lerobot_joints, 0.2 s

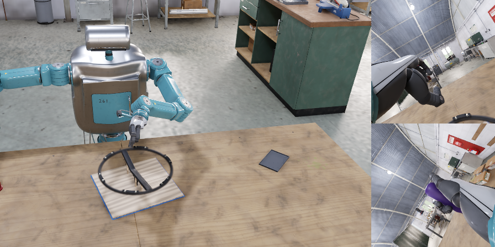R joints 105 91 -105 101 96 36 93, 602 -476 316, 65 65 40, 68 -73 7, 0, tips 67 95 78, 21 31 75, 5 27 63. L joints 85 16 -54 89 9 -58 62, 746 22 262, 65 -30 -70, -74 0 -68, 25, tips 17 -19 106, 16 -74 108, 6 -44 74. Torso joints 161. Base. Camera 1920 -114 1093, -82 24 -52, 25 97 5
{"right_j1.pos": 105.4, "right_j2.pos": 91.0, "right_j3.pos": -104.6, "right_j4.pos": 100.8, "right_j5.pos": 95.9, "right_j6.pos": 36.3, "right_j7.pos": 92.6, "right_grip.pos": 0, "right_thumb_x.pos": 66.6, "right_thumb_y.pos": 95.4, "right_thumb_z.pos": 78.0, "right_index_x.pos": 21.2, "right_index_y.pos": 30.6, "right_index_z.pos": 74.9, "right_middle_x.pos": 5.0, "right_middle_y.pos": 27.3, "right_middle_z.pos": 62.8, "left_j1.pos": 84.8, "left_j2.pos": 15.9, "left_j3.pos": -53.8, "left_j4.pos": 88.8, "left_j5.pos": 9.0, "left_j6.pos": -58.1, "left_j7.pos": 61.9, "left_grip.pos": 26, "left_thumb_x.pos": 16.8, "left_thumb_y.pos": -19.2, "left_thumb_z.pos": 106.3, "left_index_x.pos": 16.3, "left_index_y.pos": -74.4, "left_index_z.pos": 107.6, "left_middle_x.pos": 6.3, "left_middle_y.pos": -43.6, "left_middle_z.pos": 74.2, "t1.pos": 160.9, "forward.pos": 0.0, "left.pos": 0.0, "turn_left.pos": 0.0}

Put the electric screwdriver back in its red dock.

{"right_j1.pos": 104.7, "right_j2.pos": 90.9, "right_j3.pos": -105.1, "right_j4.pos": 100.5, "right_j5.pos": 95.3, "right_j6.pos": 37.1, "right_j7.pos": 93.0, "right_grip.pos": 0, "right_thumb_x.pos": 64.2, "right_thumb_y.pos": 95.3, "right_thumb_z.pos": 80.1, "right_index_x.pos": 21.7, "right_index_y.pos": 30.8, "right_index_z.pos": 65.7, "right_middle_x.pos": 5.7, "right_middle_y.pos": 32.8, "right_middle_z.pos": 57.2, "left_j1.pos": 84.8, "left_j2.pos": 15.9, "left_j3.pos": -53.8, "left_j4.pos": 88.8, "left_j5.pos": 9.0, "left_j6.pos": -58.0, "left_j7.pos": 61.9, "left_grip.pos": 26, "left_thumb_x.pos": 16.7, "left_thumb_y.pos": -19.1, "left_thumb_z.pos": 106.2, "left_index_x.pos": 16.0, "left_index_y.pos": -74.4, "left_index_z.pos": 107.5, "left_middle_x.pos": 6.3, "left_middle_y.pos": -43.6, "left_middle_z.pos": 73.8, "t1.pos": 161.1, "forward.pos": 0.0, "left.pos": 0.1, "turn_left.pos": 0.0}
